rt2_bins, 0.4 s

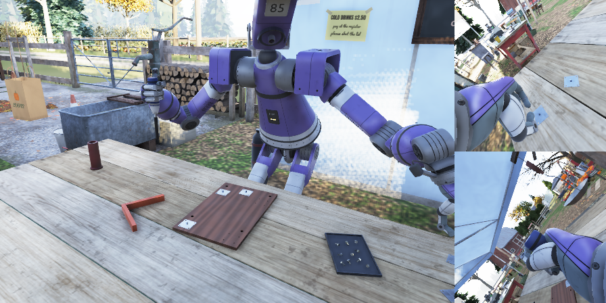R 458 -179 329, -1 100 9, 100 0 8, 0, tips 36 65 102, 20 35 71, 6 35 71, -9 31 66. L 388 660 55, -2 -4 -100, -26 -96 5, 4, tips 18 -33 106, 18 -61 107, 7 -44 74, -10 -40 66. Base. Camera 1187 572 498, -77 -54 -35, -57 82 0

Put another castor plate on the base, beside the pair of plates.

0 128 128 128 128 128 128 255 128 128 128 128 128 128 128 128 128 128 128 128 127 134 127 133 127 135 243 128 128 128 128 128 128 128 128 128 128 128 128 128 128 128
